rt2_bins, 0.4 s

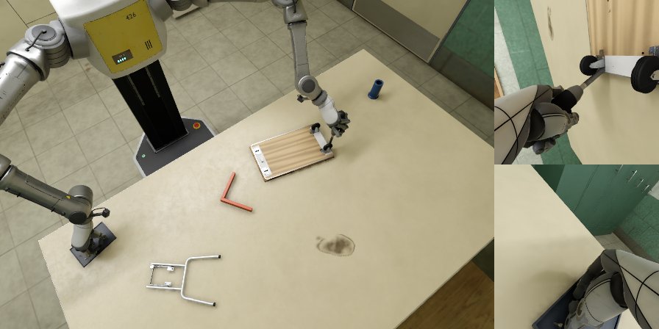R 552 -483 766, 5 7 -100, 54 -84 -3, 0, tips 18 40 122, 19 62 123, 7 46 80, -11 43 71. L 713 576 873, 31 79 -52, -86 47 20, 0, tips 25 -82 120, 25 -82 98, 6 -50 85, -12 -38 75. Base. Camera 1122 -135 1894, -41 23 -88, 57 82 -5

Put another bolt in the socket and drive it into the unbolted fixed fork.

0 128 128 128 128 128 128 255 129 133 128 129 123 128 128 128 128 128 128 128 124 137 118 100 116 130 255 128 128 128 128 128 128 128 128 128 128 128 128 128 128 128
